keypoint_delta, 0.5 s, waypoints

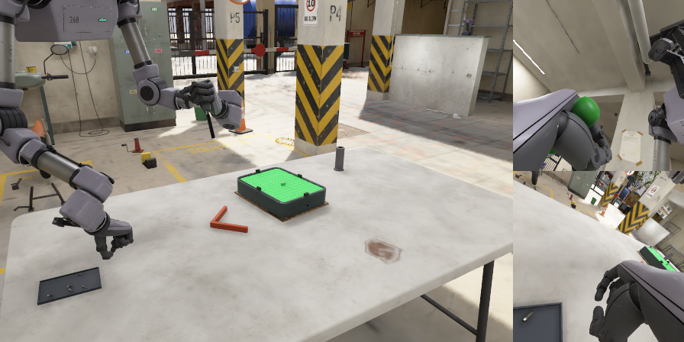R -401 593 880, 0 100 0, 22 0 98, 1, tips 15 35 108, 22 58 110, 5 44 75, -11 40 66, -27 38 59. L -223 177 1124, -88 -16 -45, -41 75 53, 0, tips 15 -22 123, 19 -28 114, 5 -43 76, -11 -39 75, -27 -36 73. Base. Camera 641, 0 37 93, 100 1 0

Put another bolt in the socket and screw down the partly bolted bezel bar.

R501500500501500506499500497t500500500i500499500m500500499r500500500l500500500 L501498500499503501499503500t504482496i499514487m500501496r500499491l500499486 B431405545
